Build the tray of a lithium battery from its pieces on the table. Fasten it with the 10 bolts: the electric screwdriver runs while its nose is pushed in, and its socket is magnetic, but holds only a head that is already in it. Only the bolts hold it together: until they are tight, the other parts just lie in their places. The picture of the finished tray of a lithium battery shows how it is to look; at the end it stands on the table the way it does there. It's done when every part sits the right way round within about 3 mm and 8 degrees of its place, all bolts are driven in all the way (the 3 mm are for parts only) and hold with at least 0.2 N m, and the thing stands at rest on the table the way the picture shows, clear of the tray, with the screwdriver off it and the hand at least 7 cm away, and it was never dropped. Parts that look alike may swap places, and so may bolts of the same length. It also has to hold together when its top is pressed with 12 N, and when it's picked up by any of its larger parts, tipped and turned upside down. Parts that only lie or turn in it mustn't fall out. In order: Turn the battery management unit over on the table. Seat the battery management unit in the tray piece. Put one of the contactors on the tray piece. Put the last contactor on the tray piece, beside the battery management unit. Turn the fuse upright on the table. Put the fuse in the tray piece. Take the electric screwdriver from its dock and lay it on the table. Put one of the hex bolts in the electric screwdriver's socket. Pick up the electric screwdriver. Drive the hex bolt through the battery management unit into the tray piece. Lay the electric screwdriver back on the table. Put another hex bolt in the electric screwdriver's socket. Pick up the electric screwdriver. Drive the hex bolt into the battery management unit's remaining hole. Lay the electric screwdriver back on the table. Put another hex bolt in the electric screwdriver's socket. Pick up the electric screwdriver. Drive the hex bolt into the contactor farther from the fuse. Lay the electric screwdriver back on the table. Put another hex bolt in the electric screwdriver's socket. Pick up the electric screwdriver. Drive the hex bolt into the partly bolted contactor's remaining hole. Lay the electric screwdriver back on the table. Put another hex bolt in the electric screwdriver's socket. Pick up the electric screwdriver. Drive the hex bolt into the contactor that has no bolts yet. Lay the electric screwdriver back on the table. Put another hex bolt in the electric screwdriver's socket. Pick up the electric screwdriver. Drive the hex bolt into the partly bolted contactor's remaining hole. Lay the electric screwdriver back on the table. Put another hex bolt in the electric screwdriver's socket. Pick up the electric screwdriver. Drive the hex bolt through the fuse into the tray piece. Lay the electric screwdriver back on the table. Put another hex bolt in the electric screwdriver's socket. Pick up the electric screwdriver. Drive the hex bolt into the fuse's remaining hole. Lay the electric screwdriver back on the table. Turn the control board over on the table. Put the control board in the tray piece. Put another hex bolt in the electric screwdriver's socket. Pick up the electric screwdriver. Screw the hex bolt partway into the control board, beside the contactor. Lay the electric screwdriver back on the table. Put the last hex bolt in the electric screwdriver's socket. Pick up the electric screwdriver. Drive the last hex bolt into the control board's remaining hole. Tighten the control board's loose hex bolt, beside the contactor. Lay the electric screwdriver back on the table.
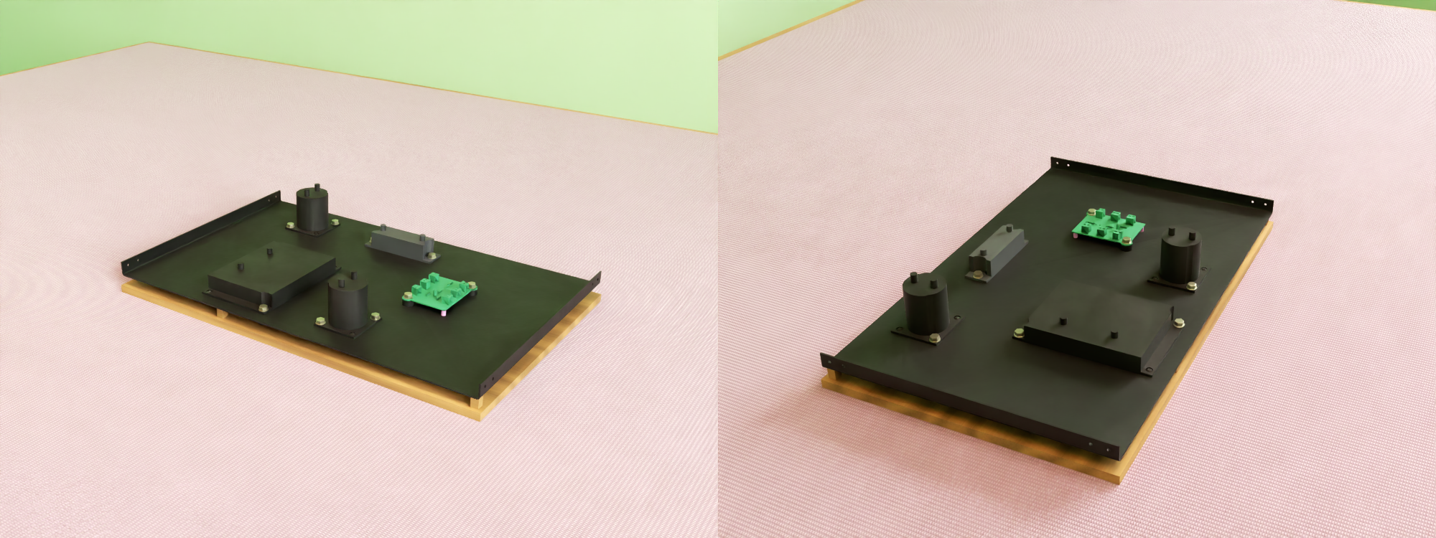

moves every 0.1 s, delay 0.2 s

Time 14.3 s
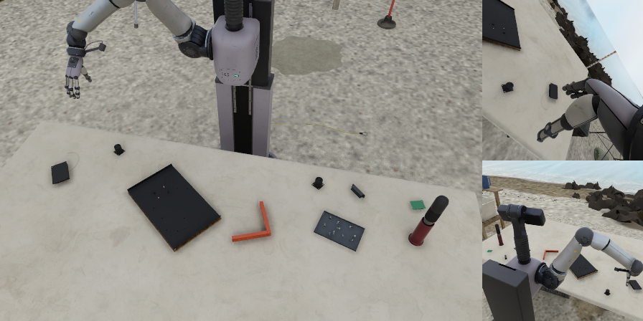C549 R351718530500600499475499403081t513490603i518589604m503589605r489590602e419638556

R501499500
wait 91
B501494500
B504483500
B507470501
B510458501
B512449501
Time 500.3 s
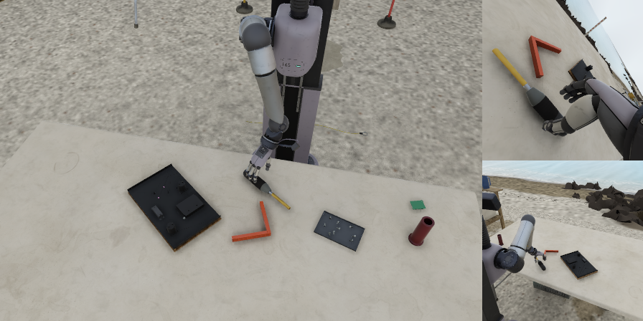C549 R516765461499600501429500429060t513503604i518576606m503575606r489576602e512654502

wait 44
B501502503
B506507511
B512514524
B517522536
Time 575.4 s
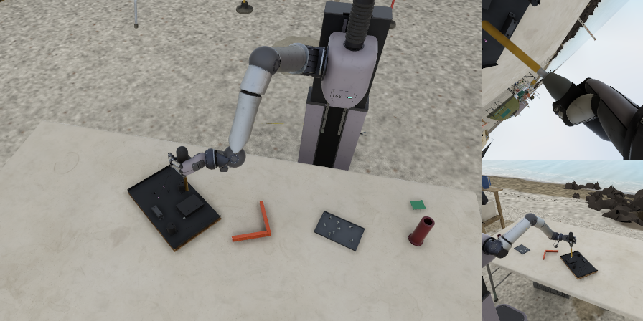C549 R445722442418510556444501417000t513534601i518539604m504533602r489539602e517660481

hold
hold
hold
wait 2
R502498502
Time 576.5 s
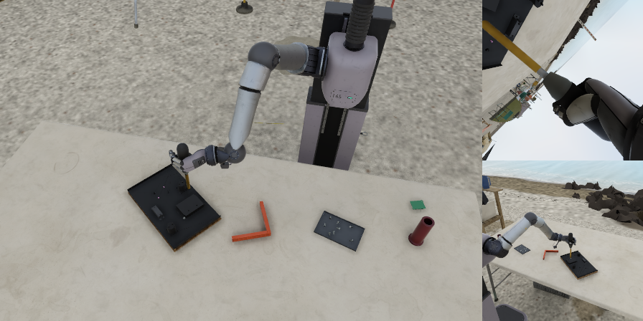C549 R445723449418516556444501417000t513534601i517539604m504533602r489539602e516656486

hold
R502499505
hold
hold
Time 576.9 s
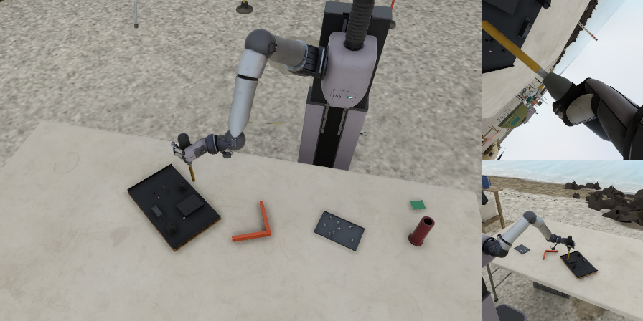C549 R446724456419522555444502417000t513534601i517539604m504533602r489539602e514652491

hold
hold
hold
hold
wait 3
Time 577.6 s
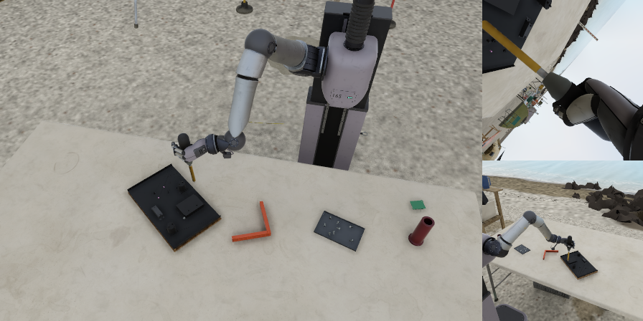C549 R446724456419522555444502417000t513534601i517539604m504533602r489539602e514652491

Ri497474482
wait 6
Ri497474483
hold
Rt503518493
hold
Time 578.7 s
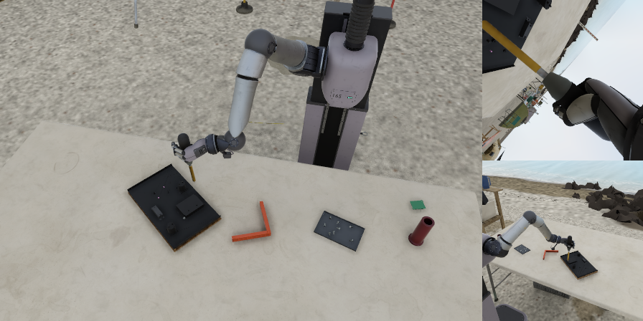C549 R446724456419522555444502417000t513534601i517539604m504533602r489539602e514652491

hold
hold
hold
hold
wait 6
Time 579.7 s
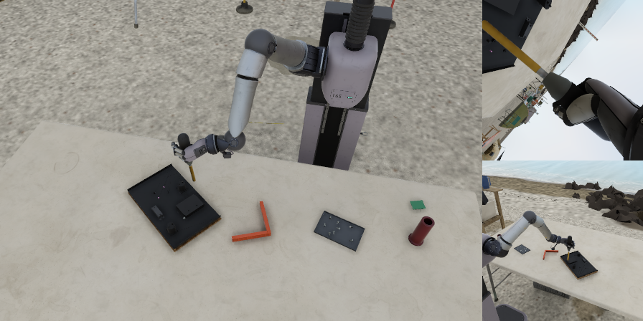C549 R446724456419522555444502417000t513534601i517539604m504533602r489539602e514652491

hold
R502500500499500500500
R503505498499499501500
R504512496498499503500
R504518495498499503500
R503522497499499502500
R502523499499499501500
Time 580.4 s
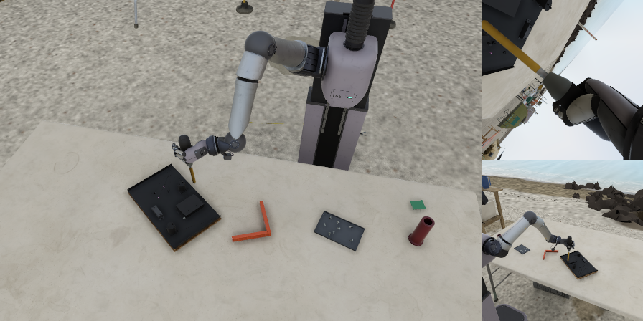C549 R447727455419521554444500417000t513534601i517539604m504533602r489539602e514656488

R502521501
R502514502
R502506501
hold
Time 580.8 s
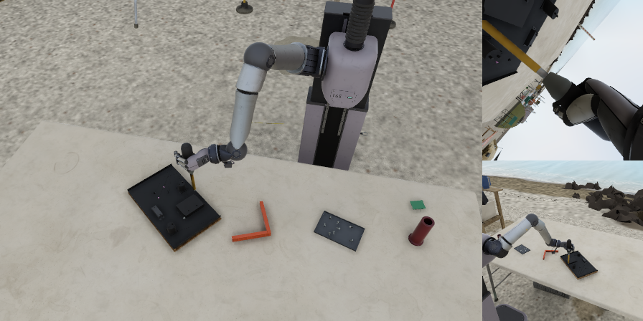C549 R447735454418520553445498416000t513534601i517539604m504533602r489539602e513661484

hold
hold
hold
hold
R501500501
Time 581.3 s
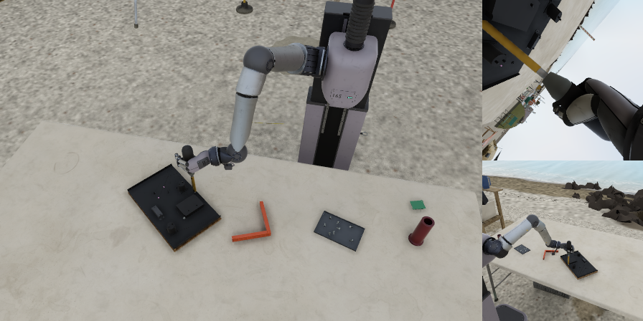C549 R447736454418520553445498416000t513534601i517539604m504533602r489539602e513662484

R501502500
R501503500
R501502500
R502502500
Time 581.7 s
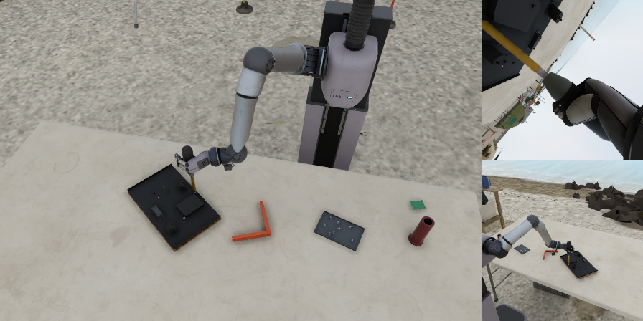C549 R447737454418520553445498416000t513534601i517539604m504533602r489539602e513663483

R502502501
R502502501
R501502501
R501498500
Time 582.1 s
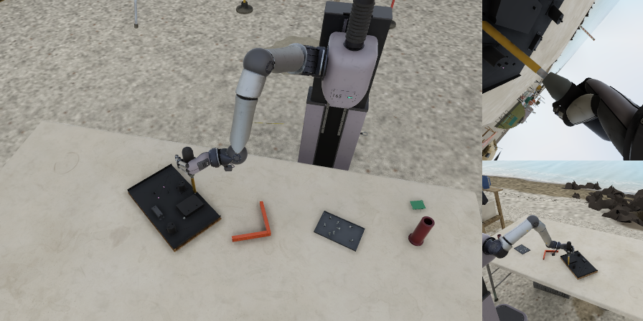C549 R447738454418520553445498416000t513534601i517539604m504533602r489539602e513663483

hold
hold
hold
hold
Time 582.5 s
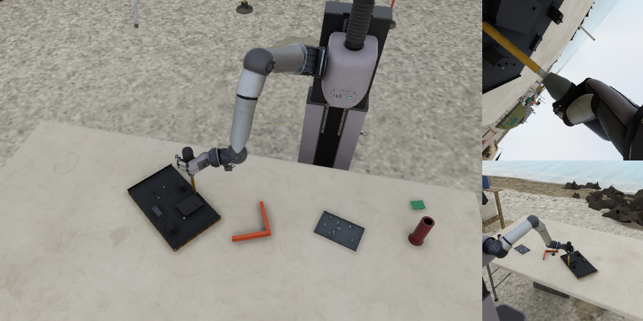C549 R447738454418520553445498416000t513534601i517539604m504533602r489539602e513663483

hold
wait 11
R501498501
R501495500
R501493500
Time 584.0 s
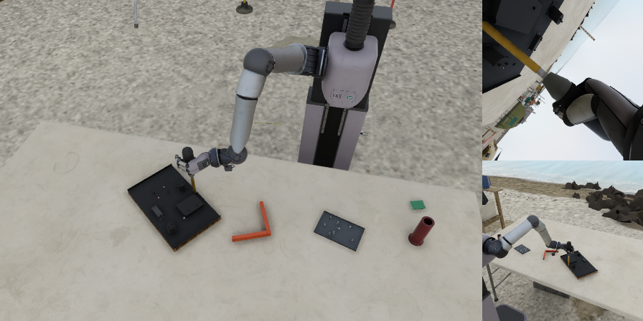C549 R447738454418520553445498416000t513534601i517539604m504533602r489539602e513663483

hold
hold
hold
hold
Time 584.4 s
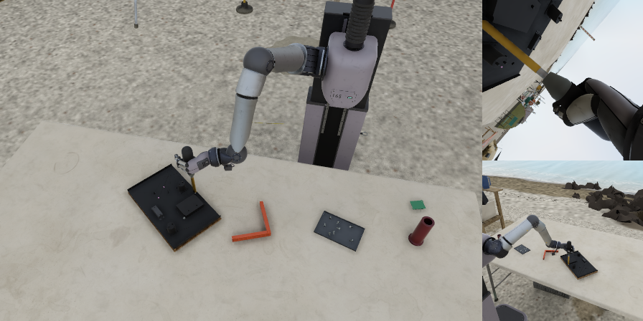C549 R447736454418520553445498416000t513534601i517539604m504533602r489539602e513662484

hold
hold
hold
hold
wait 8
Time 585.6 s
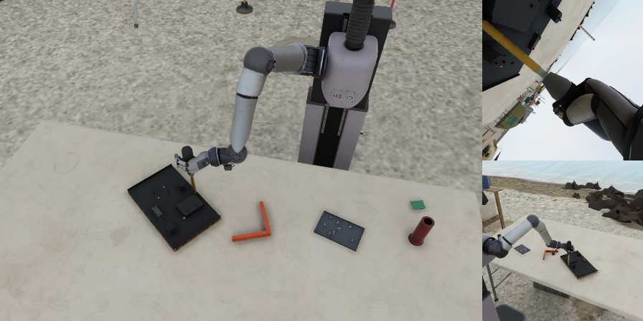C549 R447736454418520553445498416000t513534601i517539604m504533602r489539602e513662484

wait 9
R502498500
R504497499
R505497497
R505497496
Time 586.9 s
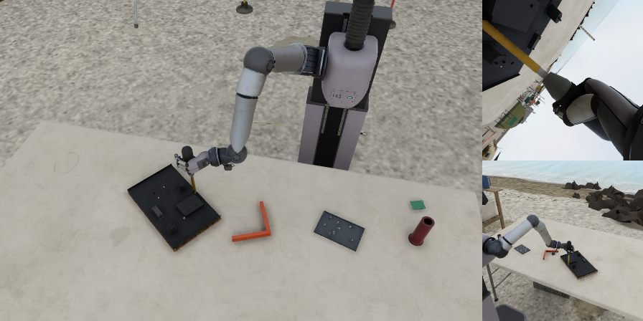C549 R447736454418520553445498416000t513534601i517539604m504533602r489539602e513662483

R503498496
R502499497
R501499498
hold
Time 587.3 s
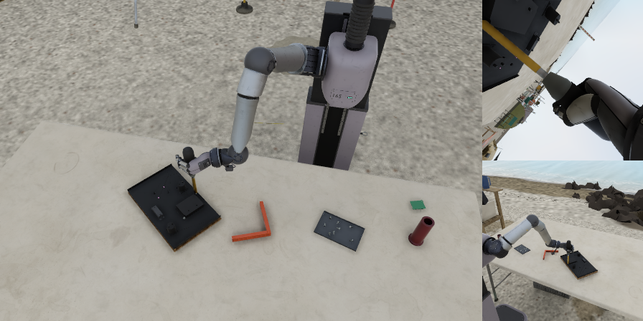C549 R448736452418520553445498416000t513534601i517539604m504533602r489539602e514662483

hold
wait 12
R501499501
R501500501
R501501501
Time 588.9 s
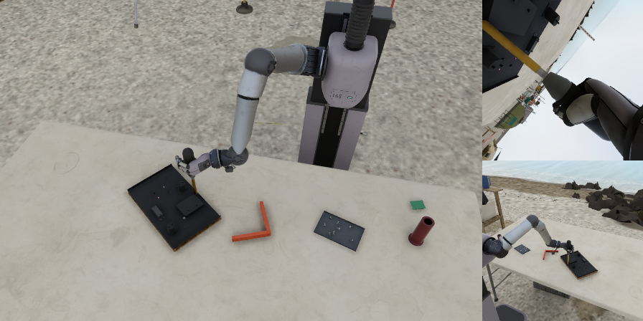C549 R448736452418520553445498416000t513534601i517539604m504533602r489539602e514663483

R502501500
R502501500
R501501500
hold
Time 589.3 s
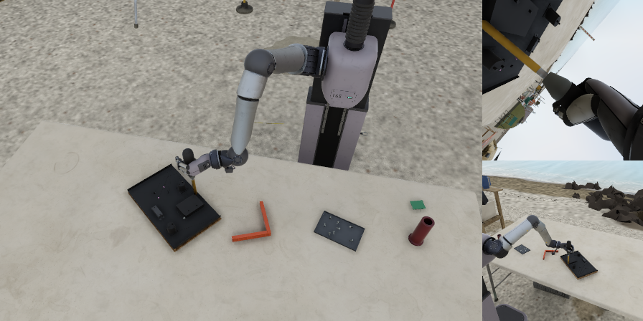C549 R448737452418520553445498416000t513534601i517539604m504533602r489539602e514663482

R501498500
R501498501
hold
hold
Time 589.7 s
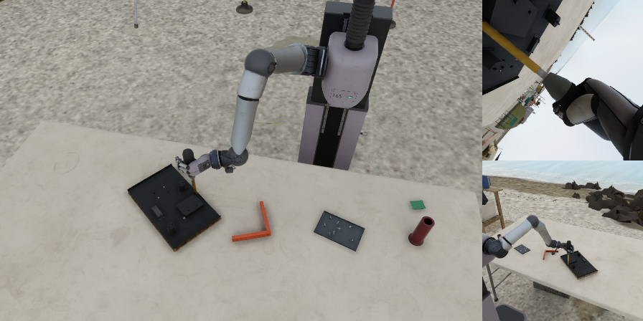C549 R448737452418520553445498416000t513534601i517539604m504533602r489539602e514663482

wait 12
R502498500
R502496501
hold
R501497500
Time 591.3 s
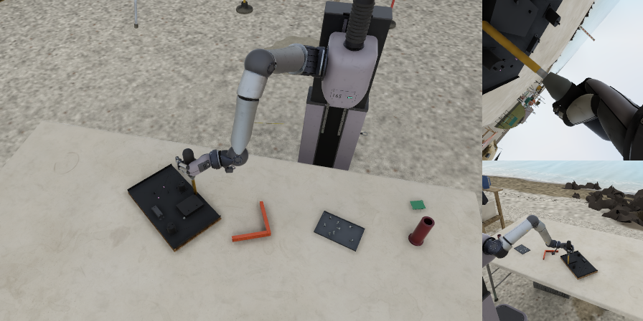C549 R448737452418520553445498416000t513534601i517539604m504533602r489539602e514663482

R501498500
hold
hold
hold
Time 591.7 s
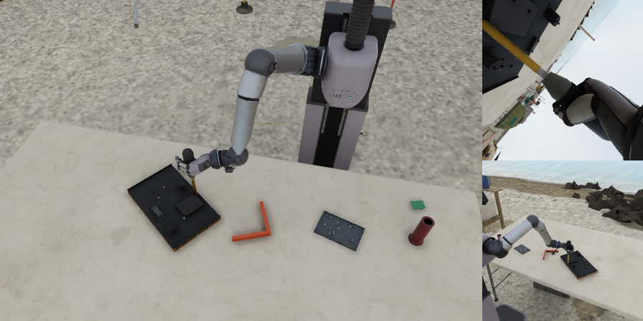C549 R448737452418520553445498416000t513534601i517539604m504533602r489539602e514663482

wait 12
R501499501
R501500501
hold
R501500500
hold
hold
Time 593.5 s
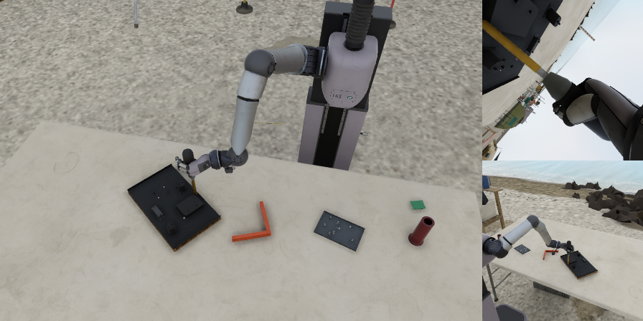C549 R447737452418520553445498416000t513534601i517539604m504533602r489539602e514664482

R502498501
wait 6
R501500501
R501502501
R501504501
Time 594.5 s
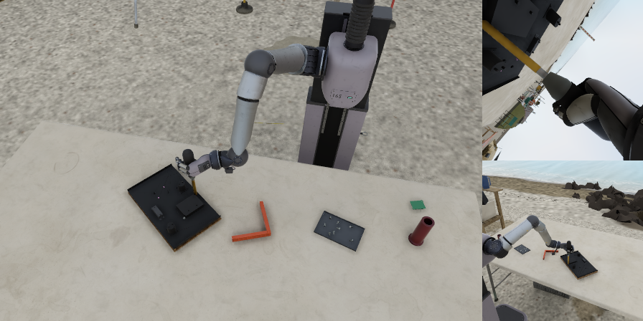C549 R448738452418520553445498416000t513534601i517539604m504533602r489539602e514664482

R502504500
R502505501
hold
hold
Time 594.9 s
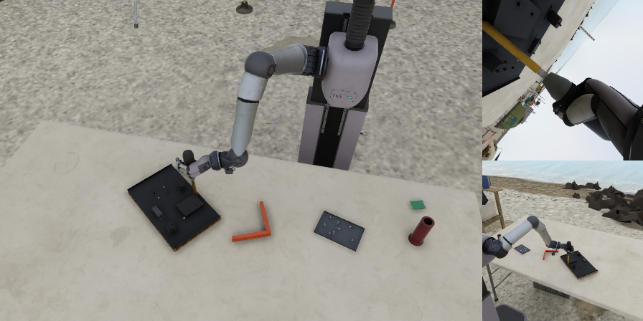C549 R448739452418520553445498416000t513534601i517538604m504533602r489539602e514665482

hold
R501502500
hold
R501503500
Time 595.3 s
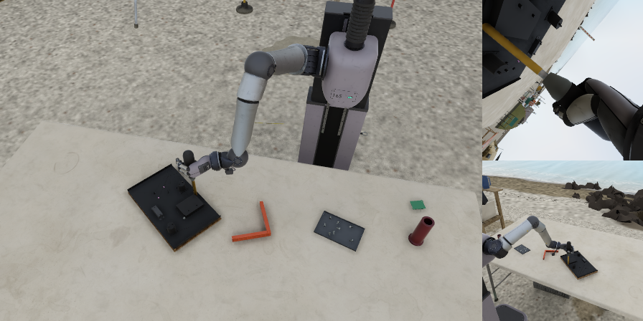C549 R448739452418521553445498416000t512534601i517538604m504533602r489539602e514665481

hold
hold
R501503501
hold
